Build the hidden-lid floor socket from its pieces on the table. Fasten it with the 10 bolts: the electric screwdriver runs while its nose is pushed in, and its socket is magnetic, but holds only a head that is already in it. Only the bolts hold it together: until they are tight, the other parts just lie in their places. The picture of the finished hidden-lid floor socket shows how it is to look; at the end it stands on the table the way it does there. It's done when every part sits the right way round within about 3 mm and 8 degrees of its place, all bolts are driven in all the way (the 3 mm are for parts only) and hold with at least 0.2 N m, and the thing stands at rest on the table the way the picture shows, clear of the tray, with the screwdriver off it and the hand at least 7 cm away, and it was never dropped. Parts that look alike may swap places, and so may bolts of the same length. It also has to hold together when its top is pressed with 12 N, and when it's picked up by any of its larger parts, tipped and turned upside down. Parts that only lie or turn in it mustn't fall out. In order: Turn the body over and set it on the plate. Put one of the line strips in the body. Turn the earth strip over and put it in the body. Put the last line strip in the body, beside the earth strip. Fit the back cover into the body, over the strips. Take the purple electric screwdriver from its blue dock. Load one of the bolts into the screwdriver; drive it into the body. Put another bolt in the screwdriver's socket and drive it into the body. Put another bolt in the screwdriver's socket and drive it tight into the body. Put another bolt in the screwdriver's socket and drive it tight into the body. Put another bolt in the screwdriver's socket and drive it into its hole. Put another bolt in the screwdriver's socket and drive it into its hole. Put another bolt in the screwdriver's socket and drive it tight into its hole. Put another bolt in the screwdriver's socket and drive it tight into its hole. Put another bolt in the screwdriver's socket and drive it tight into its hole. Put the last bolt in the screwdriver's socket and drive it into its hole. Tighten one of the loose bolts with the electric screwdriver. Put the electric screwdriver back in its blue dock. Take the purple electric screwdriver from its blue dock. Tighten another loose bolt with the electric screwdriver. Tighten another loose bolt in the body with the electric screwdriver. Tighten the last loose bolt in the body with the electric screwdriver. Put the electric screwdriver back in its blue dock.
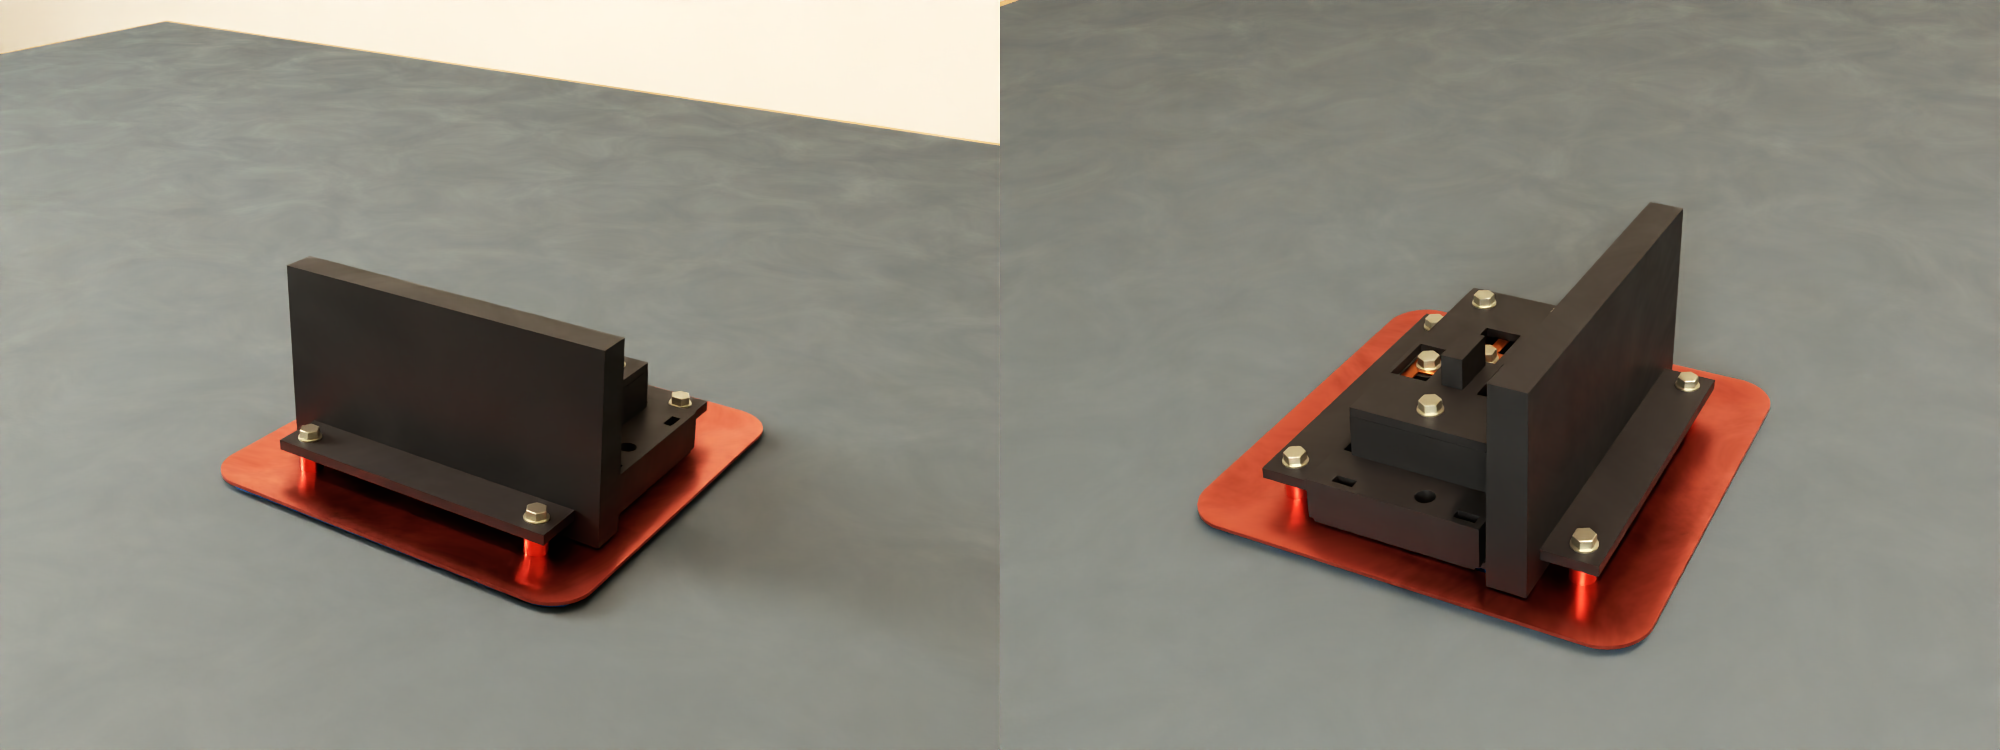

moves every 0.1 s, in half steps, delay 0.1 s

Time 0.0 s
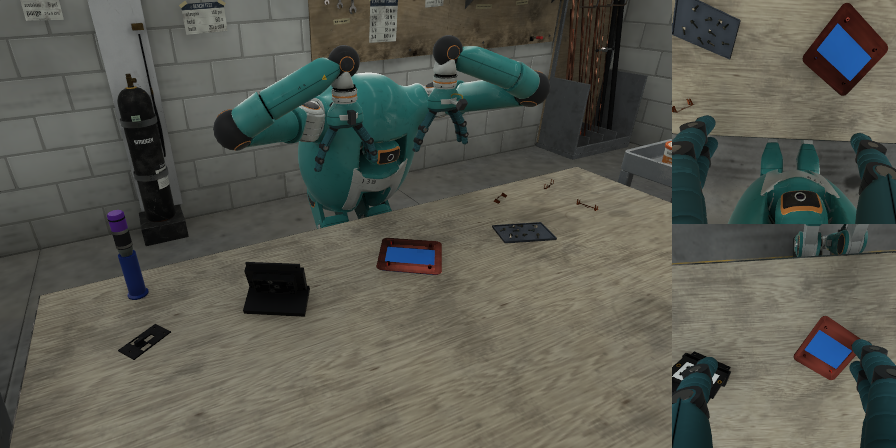C529 R503603521500600500591500541126t500425646i512574647m488574647e437580514 L567603551500600500409500459126t500575645i512426647m488426647e632574573

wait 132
R500496500 L500496500
R499482502e498482503 L499482502
R499464502498500499500e498462508 L499464502498500499500e493478501
R499450502e497448510 L499450502e492466502
R499444502498500499500e499442511 L499444502498500499500e492454509
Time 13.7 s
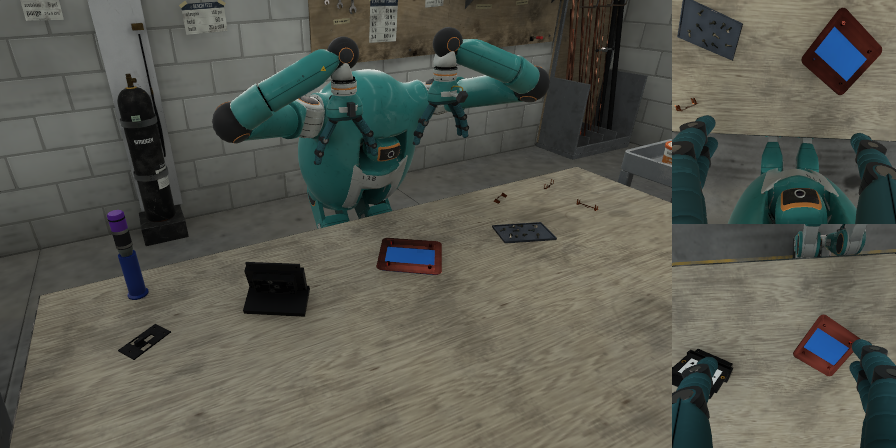C529 R503596521501600499591500541126t500425646i512574647m488574647e437573515 L567596552500600500409500459126t500575645i512426647m488426647e631569574

R499442502e498440512 L500442500e494444515
R500450500e498446512 L500450500e495450518
R501464498502500501500e499460511 L500464500502500501500e495462518
R502484497 L501484498
R502500497502500501500 L502502497502500501500
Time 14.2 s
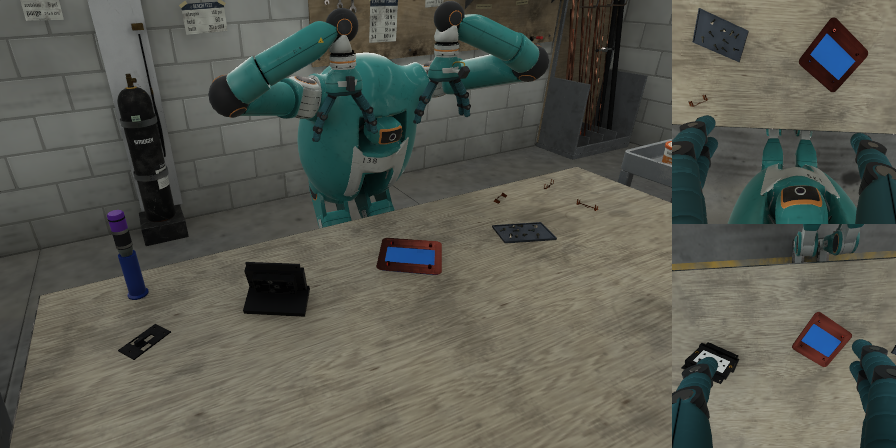C529 R503584521501600499591500541126t500425646i512574647m488574647e436560518 L567584552500600499409499459126t500575645i512426647m488426647e630557577

R501506498
R500496500500500500500 L500496500500500500500
L500496500
hold
hold
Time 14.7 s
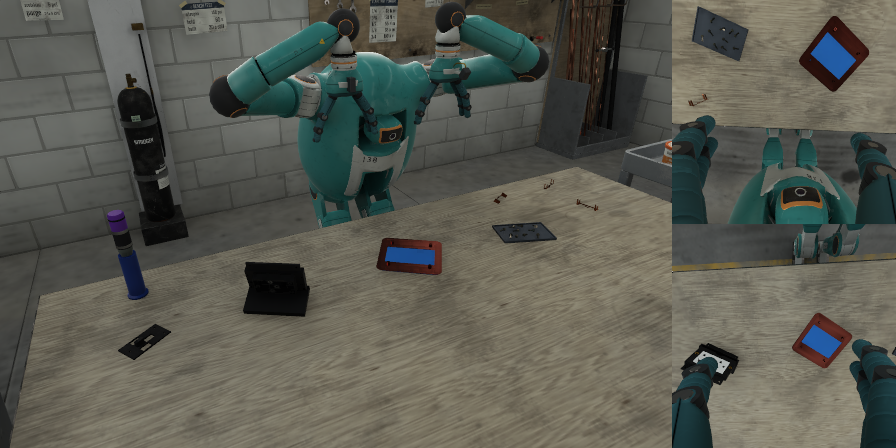C529 R503585521500600500591500541126t500425646i512574647m488574647e437561517 L567585551499600500409500459126t500575645i512426647m488426647e630558577

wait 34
Rt500501500i500499500m500499500
R498496499500502500500t500510500i500490500m500490500
R498488496500504500500t500512500i500488500m500488500e497488505
R493488487503514499500t500511500i500489500m500489500e489480512 Le500500500
R485494473504526500500t500508499i500490499m500490499e476478518
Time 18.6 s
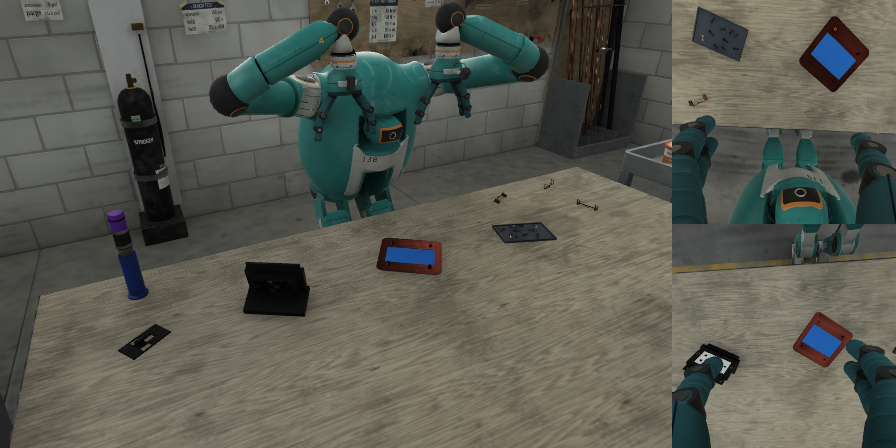C529 R502582520500600500592500539111t500435646i512563647m488563647e435558519 L567584551500600500409500459126t500575645i512426647m488426647e630557577

R472514456506540501500t500507500i500489500m500489500e466486524
R462520442504554500500t500506500i500489500m500489500
R453542432508562502500t500506500i500488500m500488500
R451546424510564503500t500507500i500489500m500489500e470510517
R452548422509564505500t500507500i500496500m500496500
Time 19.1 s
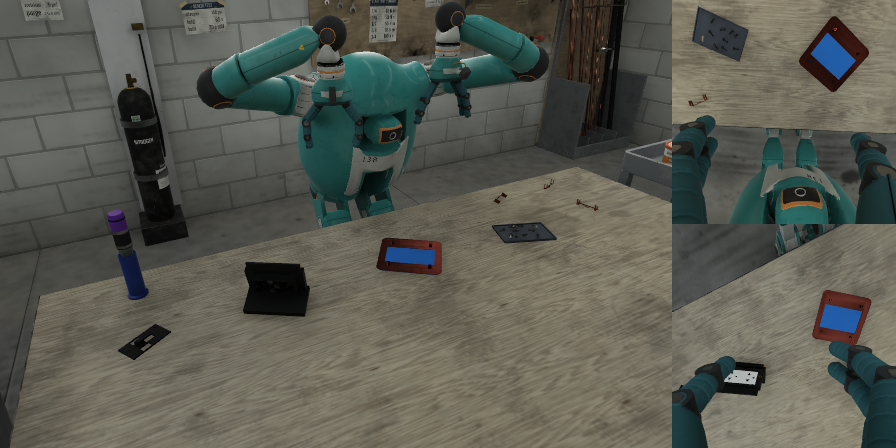C529 R493589506500600507600500493086t500445646i512548647m488548647e426558524 L567585551499600500409500459126t500575645i512426647m488426647e630558577

R454550428509564505500t500508500i500496500m500496500
R454552428508564507500t500509500
R455550426508564509500t500502500i500495500m500495500
R454556423508564509500t500513499i500485498m500485498
R450556421508564509500t500526495i500476496m500476496
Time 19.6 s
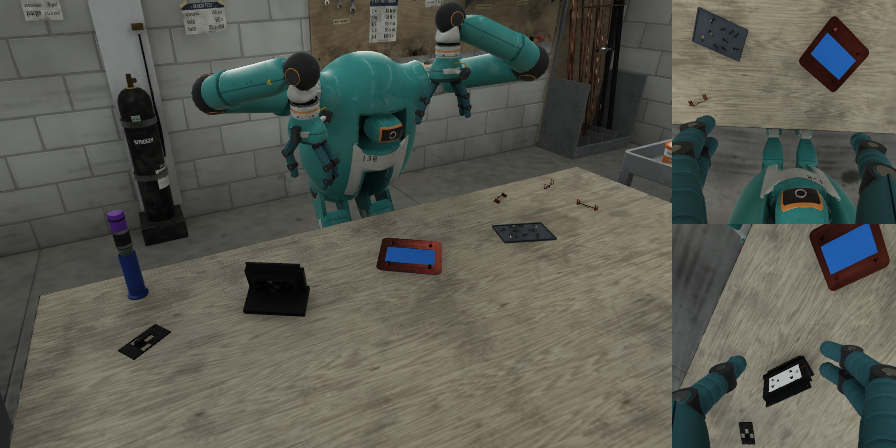C529 R480603485501599516576510436070t500454646i512541647m488541647e425563524 L567585551499600500409500459126t500575645i512426647m488426647e630558577

R450552421509564512500t500502500i500503500m500503500
R452550422509562512500
R456550424508562514500i500515502m500515502
R459550426509562517500
R464550438508554514500
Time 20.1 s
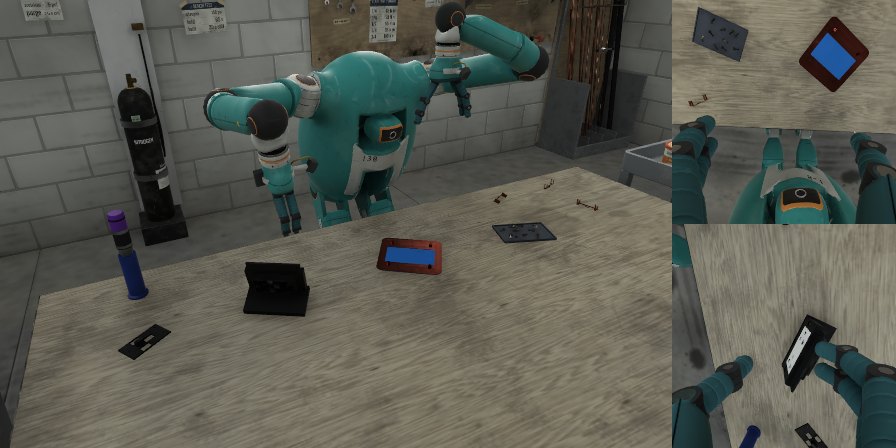C529 R468616465503597524530522407063t500459646i512540647m488540647e433569518 L567585551500600500409500459126t500575645i512426647m488426647e630558577

R472550452507546513500
R481544469505534512500
R490532485502520505500
R496518495501508503500
R498508499499502502500
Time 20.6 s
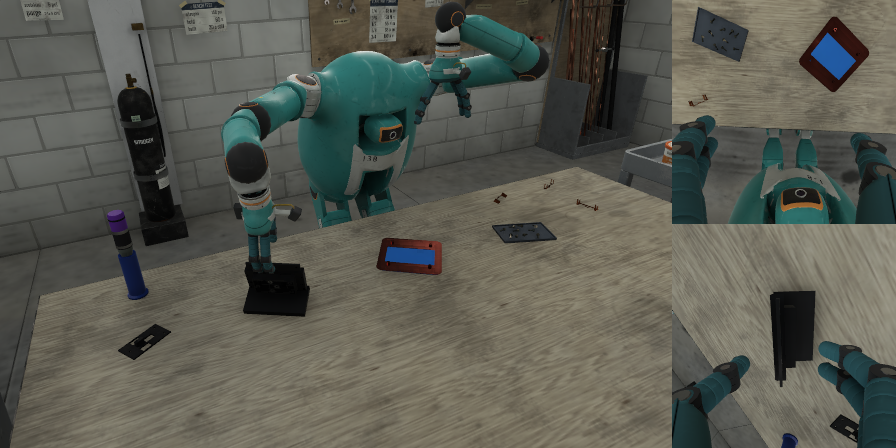C529 R460629455504595530489530405067t500458646i512541647m488541647e449576511 L567585551499600500409500459126t500575645i512426647m488426647e630558577

hold
hold
hold
hold
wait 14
R500504500
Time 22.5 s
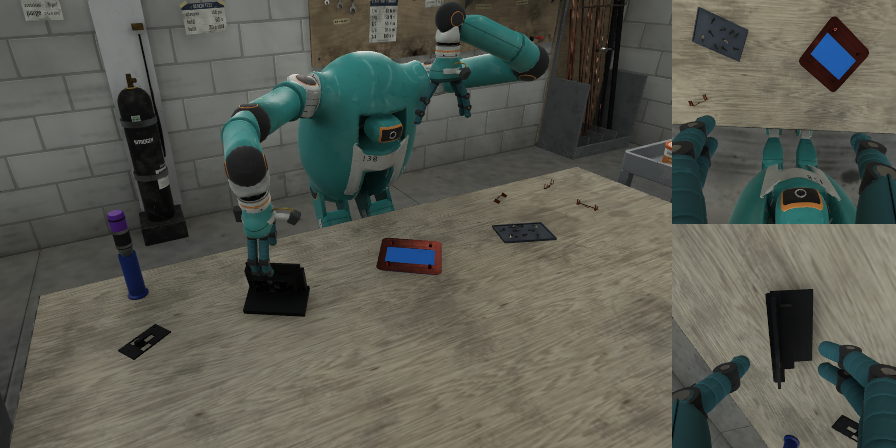C529 R460630454503596529489530405067t500458646i512541647m488541647e448576511 L567585551499600500409500459126t500575645i512426647m488426647e630558577

R501508503i500499500m500499500
R501516507
R501522510t500503500i500497500m500497500e481502505
R502528513503500499500t500509499i500494500m500494500
R503532515t500519496i500486498m500486498
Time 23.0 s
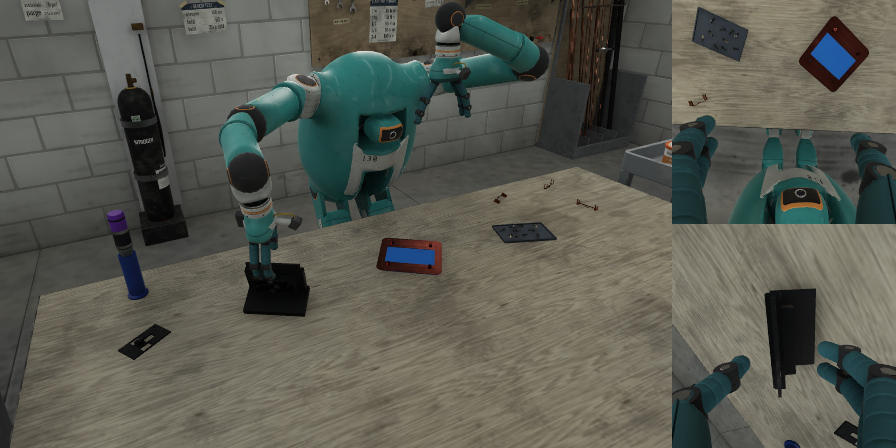C529 R460634456503595530489530405064t500459646i512540647m488540647e445577512 L567585551499600500409500459126t500575645i512426647m488426647e630558577

R504542514t500529492i500477495m500477495 L500500500
R505546512t500528491i500476494m500476494
R504544514t500490503i500506502m500506502
R502534513t500479506
R500536509t500472509i500516504m500516504
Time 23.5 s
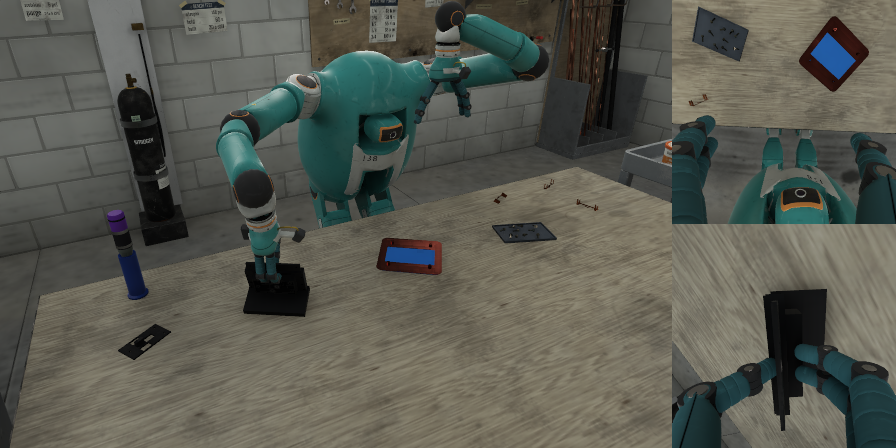C529 R461642460504595530489530405026t500484638i512527646m488527646e440581514 L567585552499600500409499459126t500575645i512426647m488426647e630558577

R501540507t500470509
R501540507t500469509
Rt500482509i500495500m500495500
R500542504t500488507i500488500m500488500
Rt500495503i500488500m500488500
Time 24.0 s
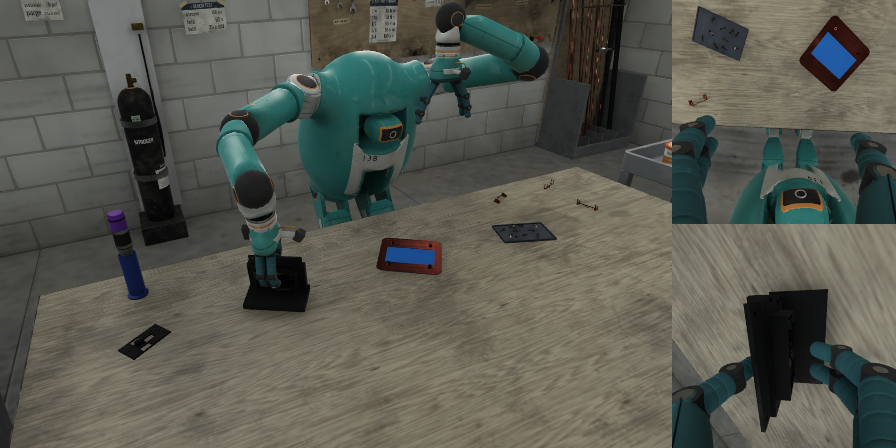C529 R462645461503595531489531406052t500463645i512532647m488532647e440581514 L567585552499600500409499459126t500575645i512426647m488426647e630558577

Rt500500499i500487500m500487500
Rt500502499i500498500m500498500
Rt500511498i500494498m500494498
Rt500524494i500488495m500488495
Rt500533488i500478490m500478490
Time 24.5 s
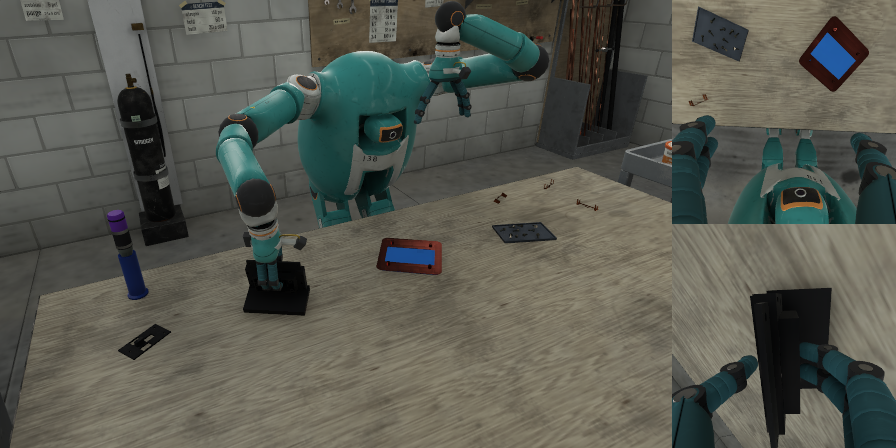C529 R462648461503595530489531405034t500469645i512520646m488520646e439583514 L567585551499600500409500459126t500575645i512426647m488426647e630558577

Rt500528488i500479491m500479491
Rt500529488i500477491m500474489
Ri500479493
Ri500479492
hold
Rt500529487
hold
Ri500480492m500474488
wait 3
Lt500497500i500503500m500503500
R499492502 L501496498499500502500t500489500i500511500m500511500
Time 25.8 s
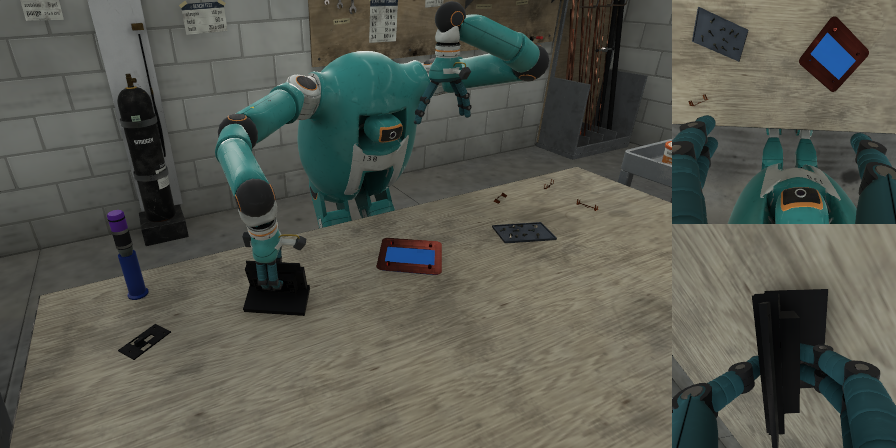C529 R461648461503595530489530405025t500475644i512515644m488518646e439583514 L567585551499600500409500459126t500575645i512426647m488426647e630558577

R499480502 L502492497498498503500t500488500i500512500m500512500e507490508
R500460500500498500500 L508494498496492511500t500489500i500511500m500511500e525488525
R503440502501494498500 L515500497493486521500t500492500i500511500m500511500e545494546
R516428509502486492500 L525514493489482535500t500494500i500511500m500511500e567512568
R534434517504476489500e497470501 L532530488486476545500t500495500i500511500m500511500
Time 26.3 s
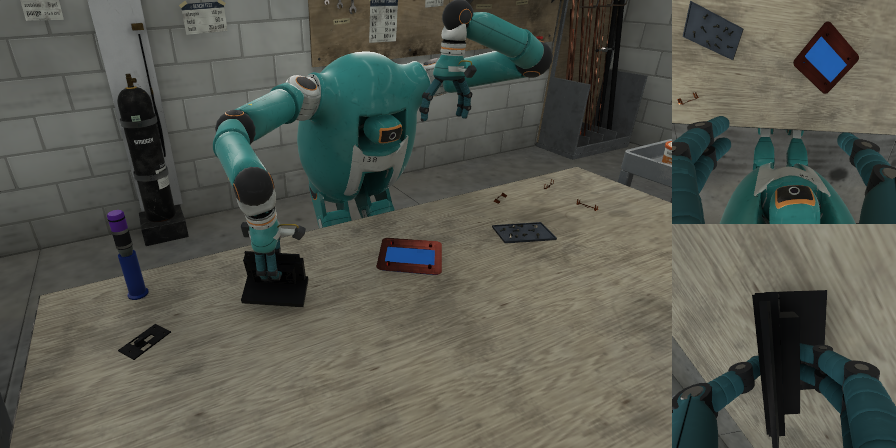C529 R461640461503595530491531405025t500475644i512515645m488518646e438579515 L569584550491600496412490454103t500561646i512441647m488441647e635556583

R551454531507462483500 L538546485488472553500t500494500i500511500m500511500e581586589
R567458536507454476500 L539544483486472557500t500493500i500511500m500511500
R573484546507452476500 L542556482491474557500t500492500i500511500m500511500
R577492551508450474500 L542558482494476559500t500492500i500510500m500510500
R582482551505450471500m500474487 L538548485496478553500t500491500i500505500m500505500
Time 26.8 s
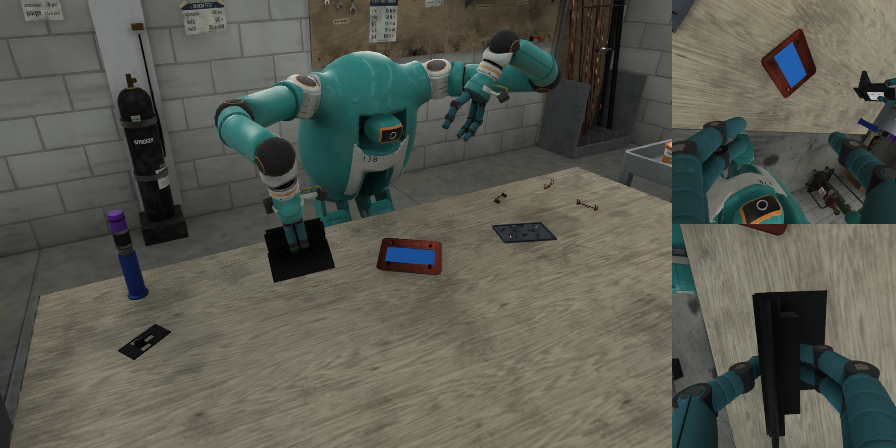C529 R476628470507593537530533411025t500475644i512515645m488518646e438575515 L578595546448583478441447439077t500552646i512457647m488457647e655575609

R585482553505452471500 L531542490498482545500t500491500i500504500m500504500
R584480554505452471500i500481492 L520534493497488533500t500491500
R584478554506452469500 L512524495500492521500t500500499i500504499m500504499
R582478551504454468500 L505510496500496509500t500490498i500511498m500511498
R582480551503454467500 L502504497t500479495i500518496m500518496
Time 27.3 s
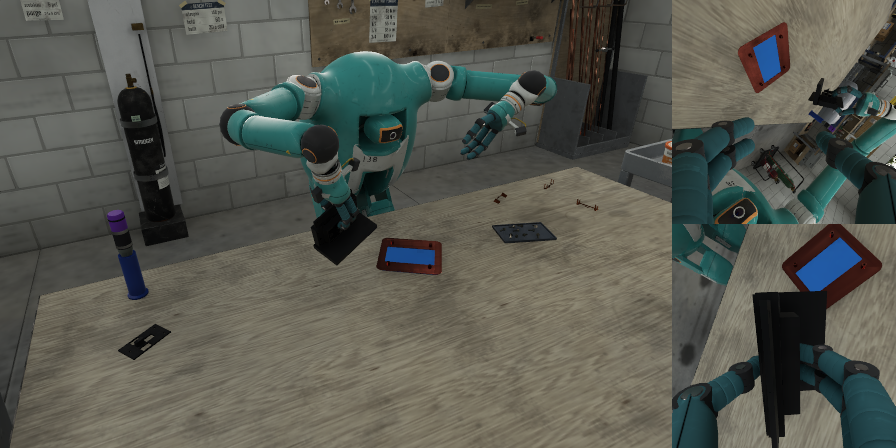C529 R499623485513588546575522438025t500475644i512515645m488518646e442577513 L584604543426558467474429434059t500540646i512464647m488464647e659589627

R584482554501454466500 Lt500476494i500517496m500517496
R585484553501456466500e536512488 Lt500504501i500492501m500492501
R586486551502456464500 Li500486503m500486503
R584488550502456464500
R582488551500456463500
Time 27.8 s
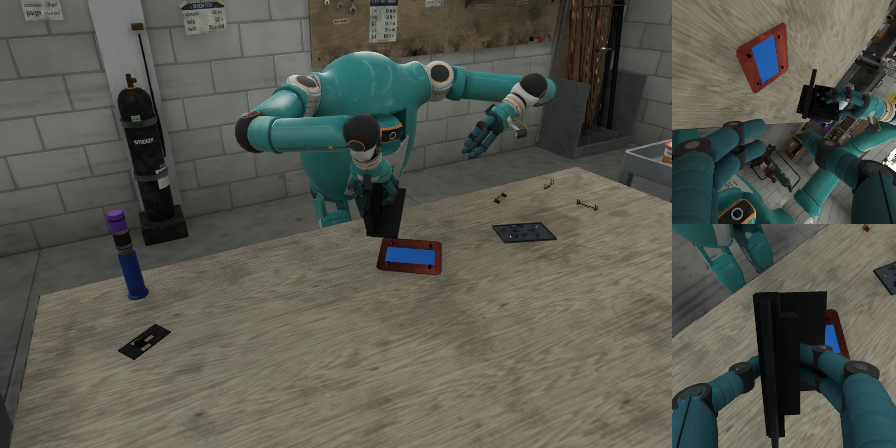C529 R525618501519582555598491481025t500475644i512515645m488518646e454583509 L585605542426557466475429434048t500533645i512468646m488468646e659589628

R580484550498458462500m500474487
R580480550499460461500e550516494
R581480548499460461500
R578482544498462462500i500481493
R570486539498468467500
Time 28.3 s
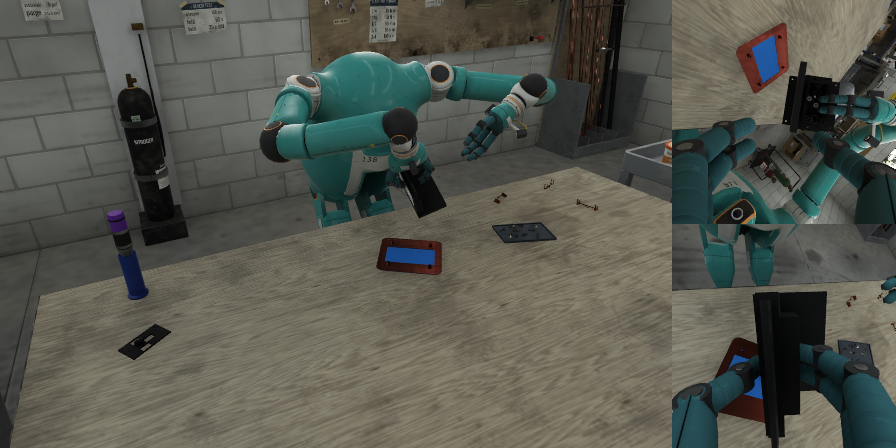C529 R545613514523575562590459516025t500475644i512515645m488518646e466587508 L585605542426557466475429434055t500537645i512464647m488464647e659589627

R552492530499478477500
R533498519500486484500
R516500509500492491500
R504500505
R501498503
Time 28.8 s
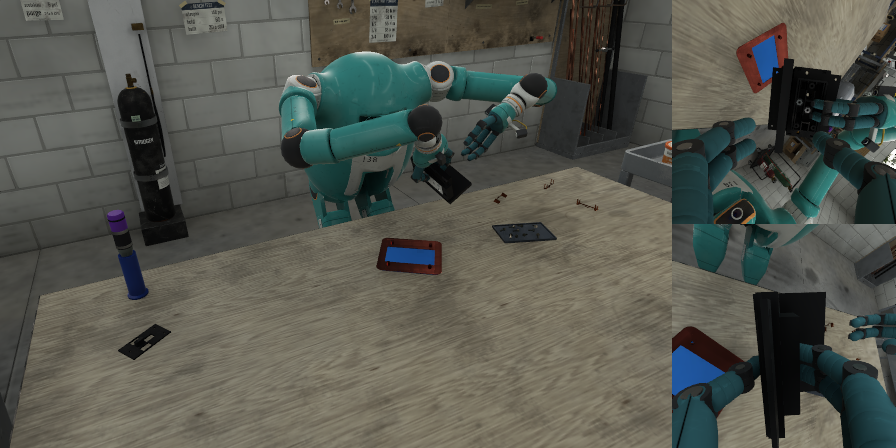C529 R558612521525571566575443533025t500474644i512515645m488518646e476591509 L585605542426557466475429434055t500537645i512464647m488464647e659589627

hold
hold
hold
hold
hold
hold
Rm500473487
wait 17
L497504498
L490510494499502502500
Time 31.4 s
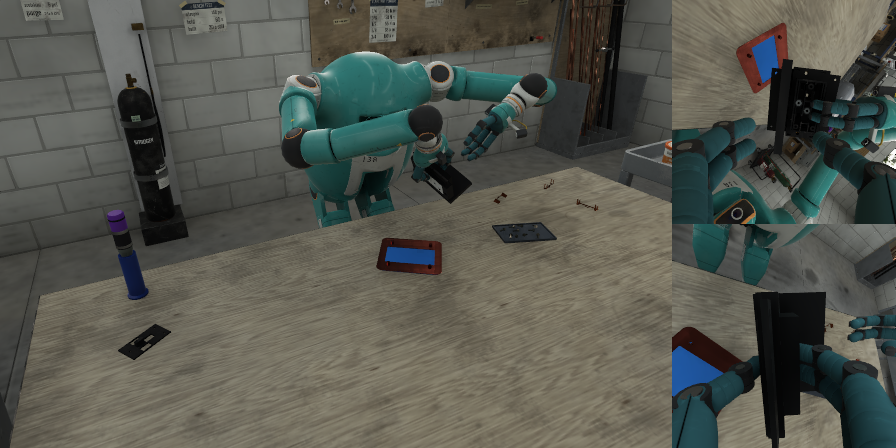C529 R558612522525571566575443533025t500474644i512515645m488517646e476591509 L585605542426557466475429434055t500537645i512464647m488464647e659589628

L484518488497504501500
L478524485494504499500t500496500i500504500m500504500
L475528483493502501500t500495499
L472530484495502502500t500486497i500511498m500511498
L469526485496502500500t500475493i500519495m500519495
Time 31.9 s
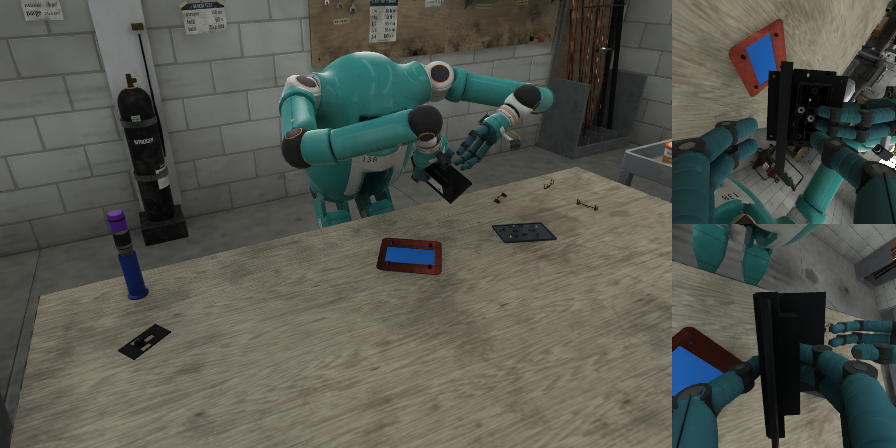C529 R558612522525571566575443533025t500474644i512515645m488517646e476591509 L579611538424556466474426438049t500533645i512467647m488467647e658594623

L469524485t500475492i500521494m500521494
L472520489t500475491i500522494m500521494
L480516491t500512506i500493504m500493504
Ri500482493 L487512495t500519508i500488505m500488505
L489508496t500524509i500486505m500486505
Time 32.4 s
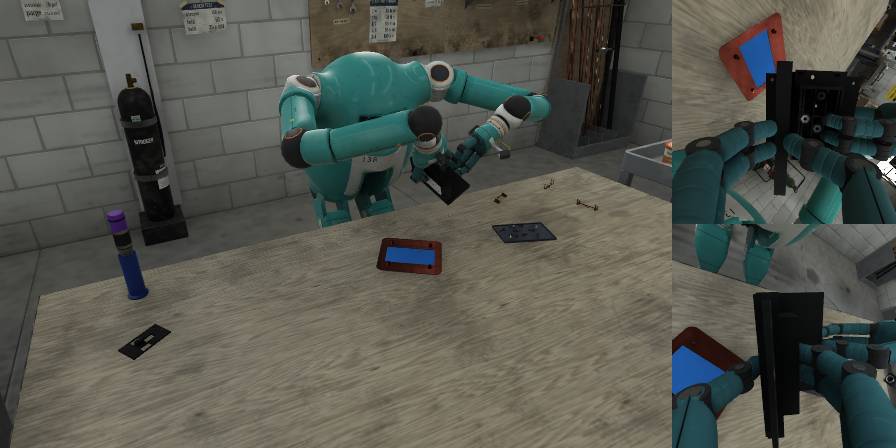C529 R558612521524571566575443533025t500474644i512514646m488517646e476591509 L573616535424555466473425439013t500513641i512483644m488483644e655599618

Ri500482492 Lt500512503i500493502m500493502
L498500499t500502500i500499500m500499500
Lt500497499i500502499m500502499
Lt500493499i500507499m500506499
hold
Lt500495500m500505500
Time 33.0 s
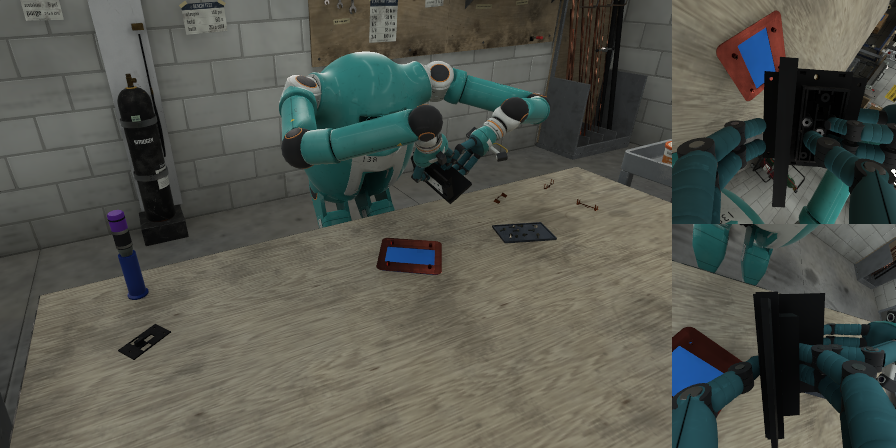C529 R558612522525571566575443533025t500474644i512514646m488517646e476591509 L571617535424555466473425439032t500526646i512477647m488476646e655600617

Lt500495500i500505500m500504500
Lt500495500i500504500m500504500
Lt500495500i500504500m500504500
Lt500495500i500505500m500504500
Lt500495500m500504500
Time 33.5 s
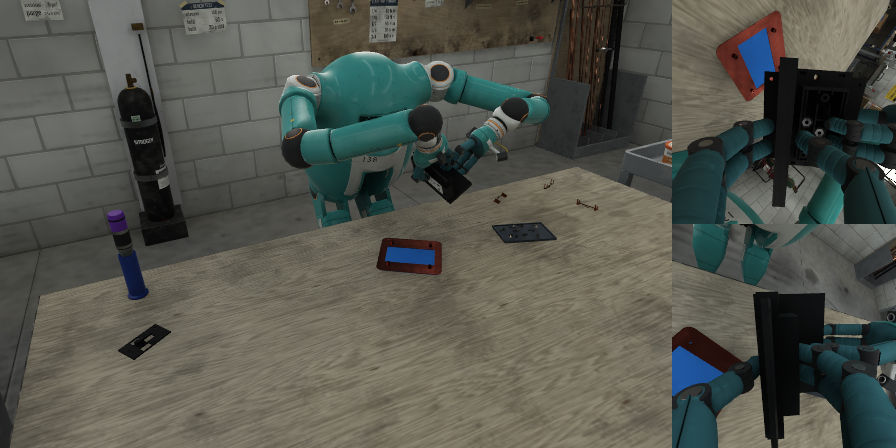C529 R558612522525571566575443533025t500474644i512514646m488517646e476591509 L571617535424555466473425439019t500519645i512483646m488482646e655600617

Lt500495500i500504500m500504500
Rt500530488 Lt500495500i500505500m500504500
Lt500495500i500500501m500504500
R500500500 Lt500493497i500505498m500505498
Lt500482490i500515493m500514494
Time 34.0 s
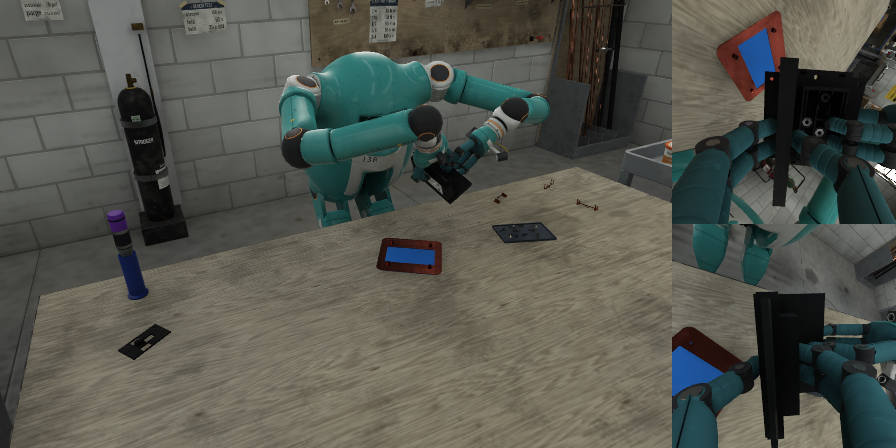C529 R558612522525571566575443533025t500474644i512514646m488517646e476591509 L571617535424555466473425439010t500513646i512486647m488486647e655599617

Lt500472482i500524487m500523488
Lt500470481i500525487m500524488
Li500525487m500524488
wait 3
R500500500498500499500
hold
R500498500500500500500
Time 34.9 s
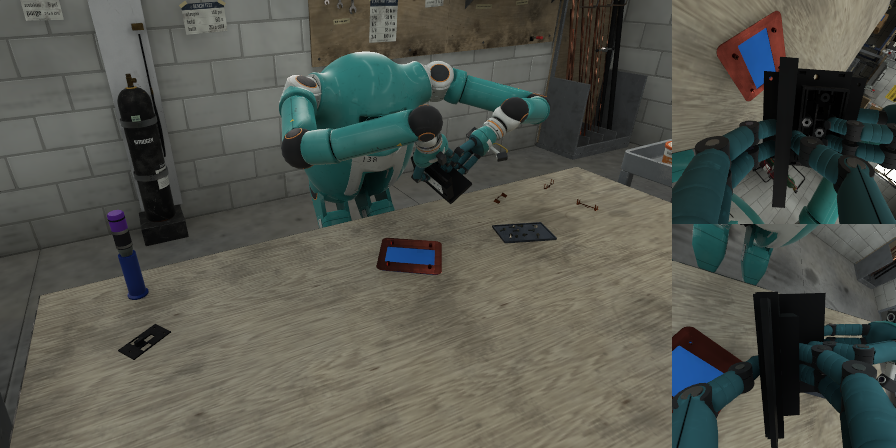C529 R558612522525571566575443533025t500474644i512515646m488517646e476591509 L571617535424555466473425439007t500511644i512488646m488487646e655600616

R500500500t500526490i500484493m500477489
Rt500511497i500493498m500490497
Rt500499500i500501500m500501500
Rt500498500i500502500m500502500
Rt500497500i500503500m500503500
Rt500497500i500504500m500503500
Rt500489500i500518500m500514500
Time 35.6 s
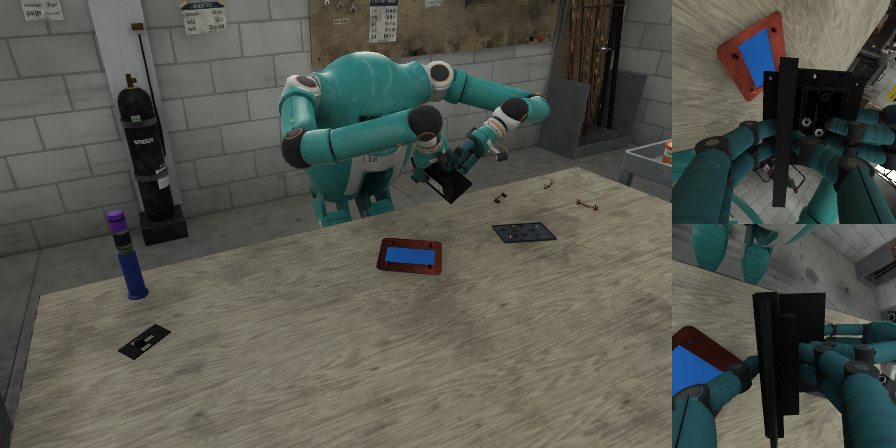C529 R558612522525571566575443533030t500471644i512517646m488520646e476591509 L571617535424556466473426439007t500511644i512488646m488487646e655599616

Rt500484501i500523500m500518500
Rt500488501i500518500m500516500
Rt500496501
Rt500502500
Rm500502500
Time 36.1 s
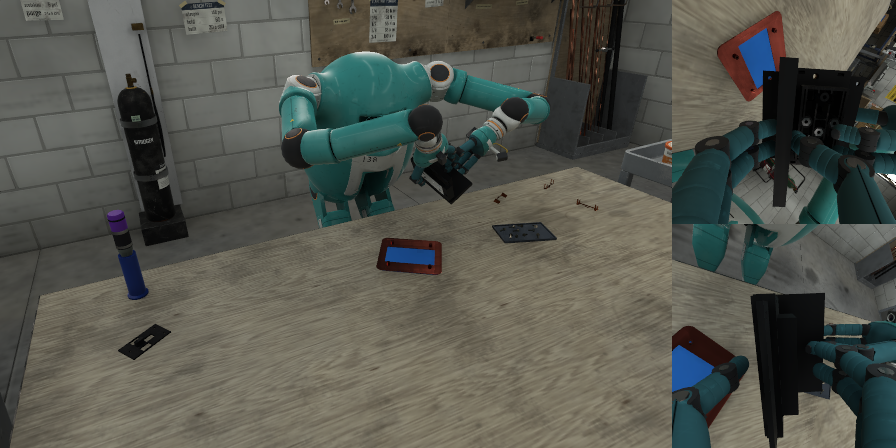C529 R558612522525571566575443533064t500457645i512538646m488537646e476591509 L571617535424556466473426439007t500511644i512488646m488487646e655599616

hold
R499498497
R498496496
R496486491
R493474480t500498500i500503500m500503500
R488462468t500490500i500512500m500511500e502468497 L503496502
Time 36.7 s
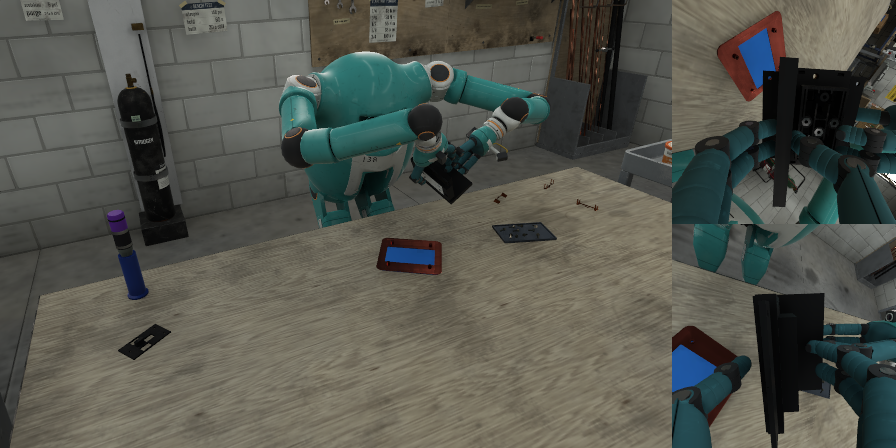C529 R558610520525571566575443533062t500459645i512539646m488539646e477589508 L571617535424556466473426439007t500511644i512488646m488487646e655599616

R482454458t500482500i500519500m500519500 L507494504501500498500
R474454453497500501500 L503496499507496492500
R463460452495500502500i500510500e490460497 L494500494514494487500
R449476455489498503500m500504500e471456498 L477508484523490479500m500524488
R438492463484496505500 L461516476529484468500
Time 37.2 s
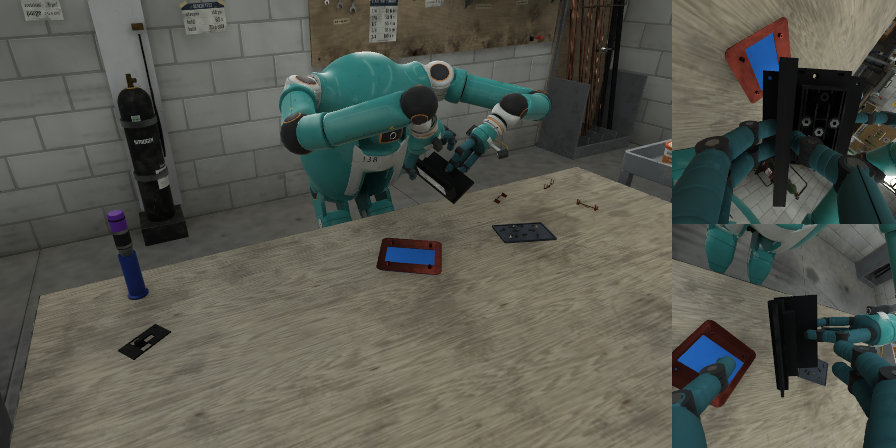C529 R552599509525572564575444534097t500442645i512557646m488557647e476580508 L572617534428561467471431434007t500511644i512488646m488487646e655596614

R424508471479496504500e435470502 L450524467531480462500
R413522479476496505500 L444532461532478460500
R409528483475496507500e415486512 L438534463532476460500
R407532482475496507500 L434538463531474458500
R410530481475496507500 L439544466526474457500
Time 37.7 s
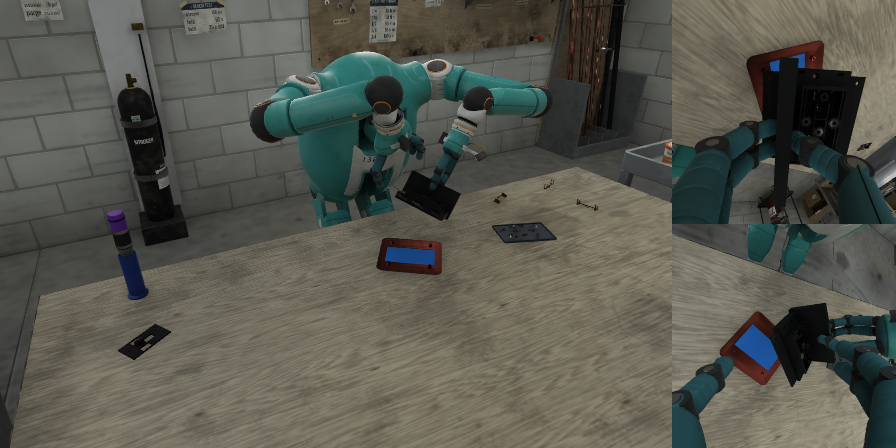C529 R530602501519585549576455547099t500441645i512558647m488558647e457574509 L558625526459589480467466412007t500511645i512488646m488487646e639586583

R410532481474496509500 L446552469524474458500
R410530481474496509500 L460554477517478466500
R410530481477496508500e426486534 L473554487510484474500
R408530480477494508500 L487546495506492485500
R403530477476494510500 L496536500503496495500
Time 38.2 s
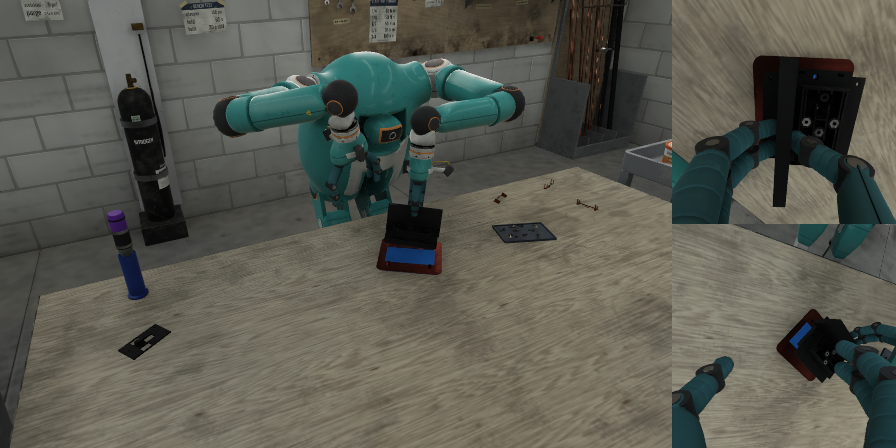C529 R505611495512595529576473559099t500441645i512558647m488558647e436572516 L546640519495600496480495402006t500511644i512488646m488487646e611582563

R402530482476496510500 L502520501501498498500
R408530487477496508500 L500506500
R418526490477496508500
R430522490480496507500
R448516491485496506500
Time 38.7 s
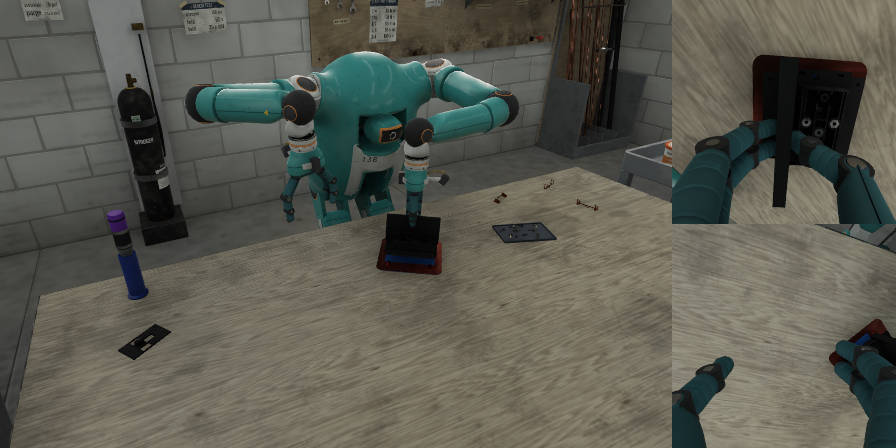C529 R479620490503600507575493566099t500441645i512558647m488558647e417567529 L546645519498600497482497402006t500511644i512488646m488487646e609585562

R469510494494498503500
R486506497496500502500
hold
R500500500500500500500
Lt500471483
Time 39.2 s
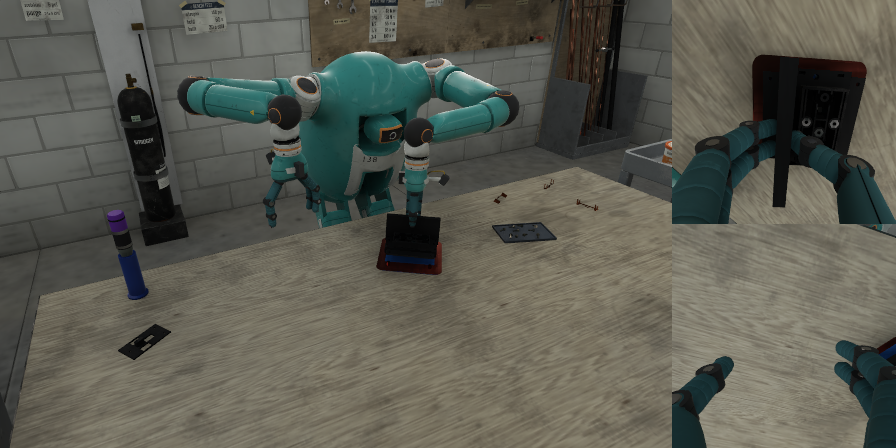C529 R471622488500600500574500568099t500441645i512558647m488558647e412564535 L546645519498600497482497402006t500511645i512488646m488487646e609585562

hold
Li500525487
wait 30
Lt500472483
L500500500
L500502500
L500504500501500498500
L498510499502500497500
L497516498502500497500
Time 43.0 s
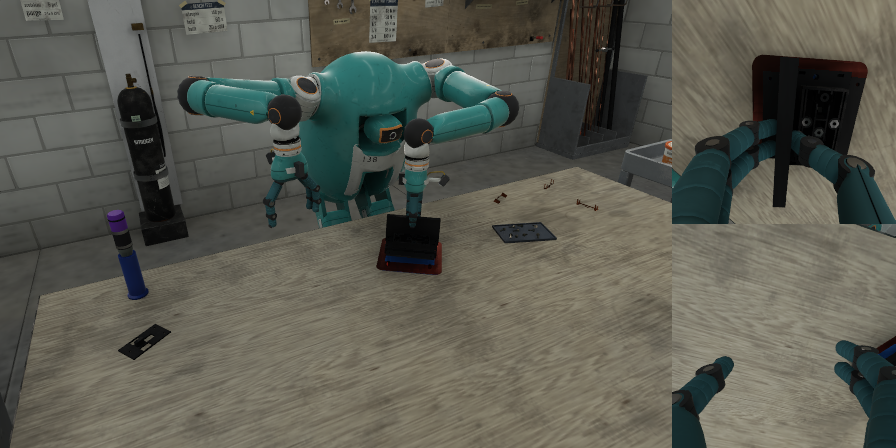C529 R471622488500600500574500568099t500441645i512558647m488558647e413564535 L546646519499600498482497402006t500511645i512488646m488487646e608585562

L498516499
L500514500
L499508502
L497504501m500525487
hold
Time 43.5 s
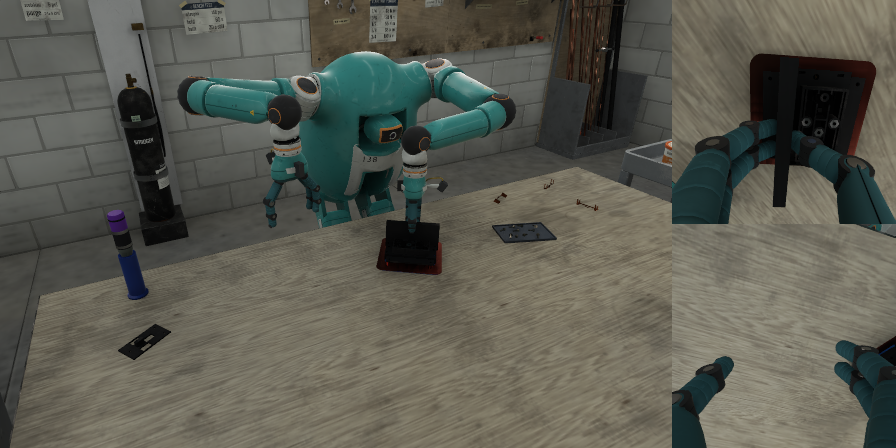C529 R471622488500600500574500568099t500441645i512558647m488558647e413564535 L546650518500600499482499402006t500511645i512488646m488487646e607587561

hold
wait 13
L503498499500502500500
hold
L501498498
hold
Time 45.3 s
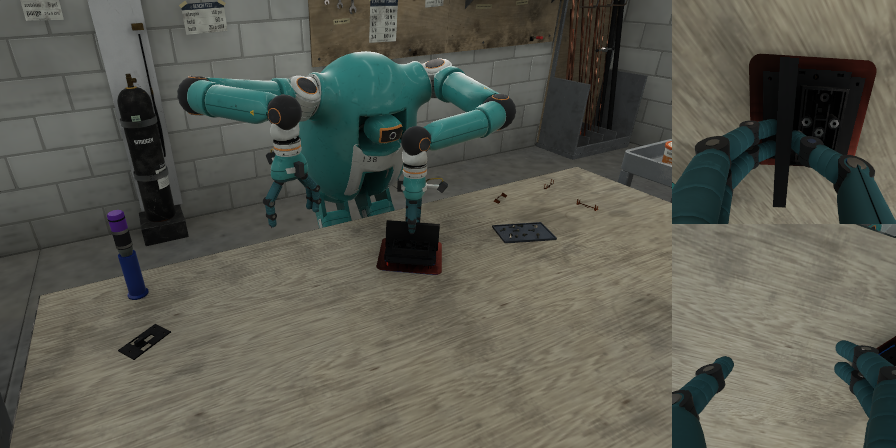C529 R471622488500600500574500568099t500441645i512558647m488558647e413564535 L546650518500600499481499402006t500511645i512488646m488488646e607587561

L500500500
L500502500
hold
L500502500
hold
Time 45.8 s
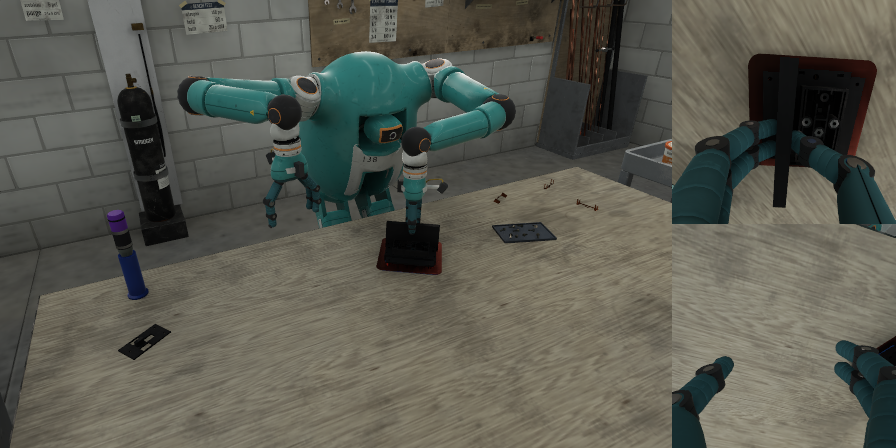C529 R471622488500600500574500568099t500441645i512558647m488558647e413564535 L546651518500600499481499402006t500511645i512488646m488488646e607587561

hold
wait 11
L497498501
hold
hold
L499498502
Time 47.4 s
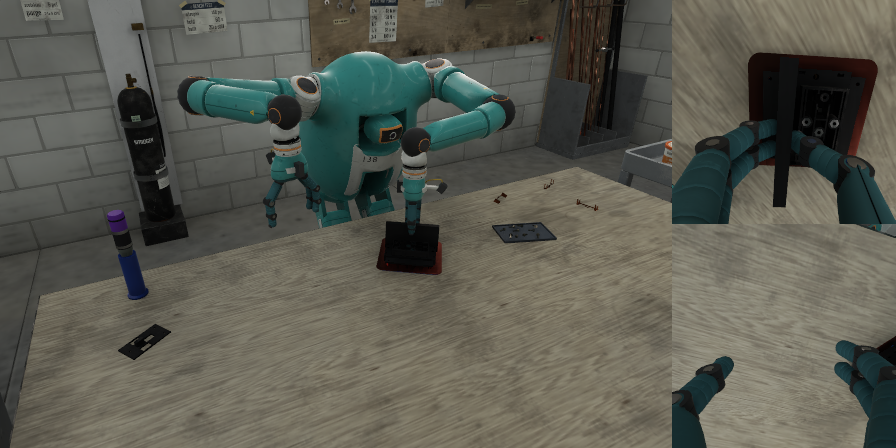C529 R471622488500600500574500568099t500441645i512558647m488558647e413564535 L545651518500600499481499402006t500511645i512488646m488488646e606587561

hold
L500498500
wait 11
L501500498
hold
L499500497
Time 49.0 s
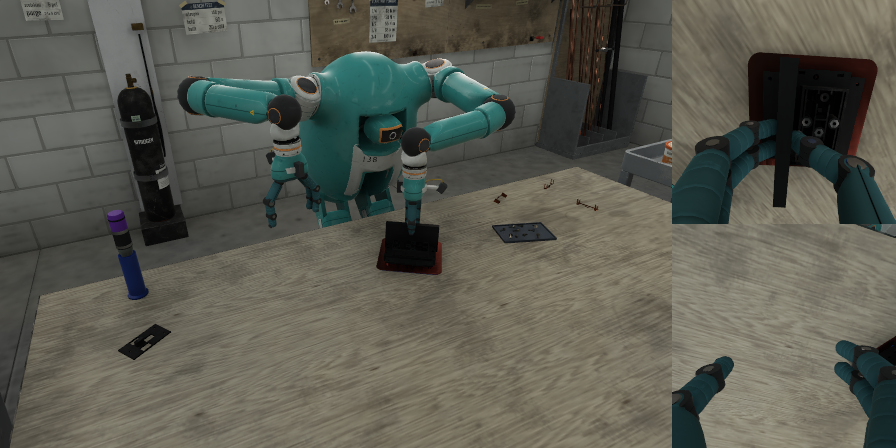C529 R471622488500600500574500568099t500441645i512558647m488558647e413564535 L545651518500600499481499402006t500511645i512488646m488488646e606587561

hold
L500500500t500473483i500522489m500521490
hold
hold
Lm500521489
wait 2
